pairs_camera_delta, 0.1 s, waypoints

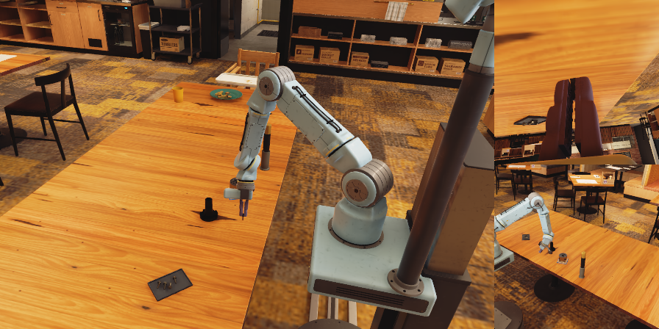R -12 180 1363, -6 100 7, 100 6 -3, 4. Base. Camera 881, 4 -87 -49

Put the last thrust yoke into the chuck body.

position x=-4 y=-21 z=+12 rotation rx=+8.2 ry=+3.3 rz=+0.9 grip=-4 | base forward=+0 left=+0 turn_left=+0.0
